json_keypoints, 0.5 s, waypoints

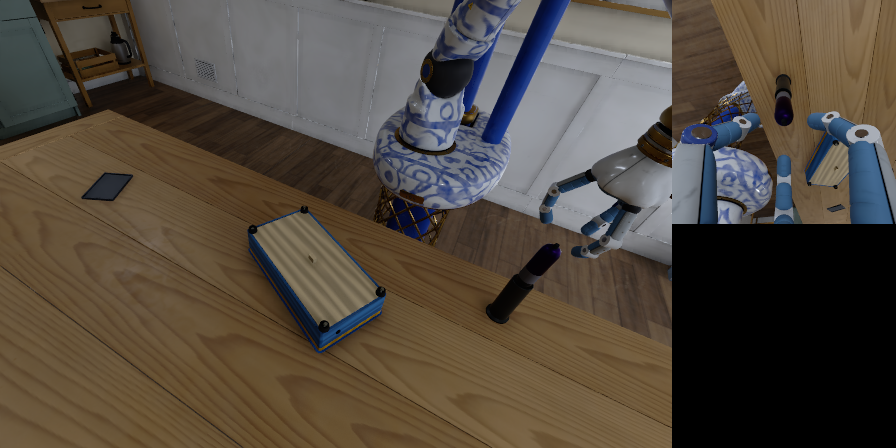R 337 314 258, -2 -12 -99, 74 -67 7, 62, tips 0 -39 146, 33 19 146, -34 20 146. Base. Camera 854 129 577, -67 -30 -68, -48 87 9
{"arm": {"points": [339.6, 328.9, 377.5, 306.8, 341.4, 255.7, 367.0, 286.4, 261.3], "thumb": [0.0, -39.0, 146.2], "index": [33.3, 19.2, 146.3], "middle": [-33.9, 19.5, 146.4]}, "base": [0.0, 0.0, 0.000]}

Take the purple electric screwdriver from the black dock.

{"arm": {"points": [335.8, 309.0, 370.4, 305.7, 333.9, 250.0, 365.4, 279.9, 250.8], "thumb": [0.0, -38.3, 147.0], "index": [32.9, 18.9, 147.0], "middle": [-32.1, 18.5, 146.4]}, "base": [0.3, 0.0, 0.000]}
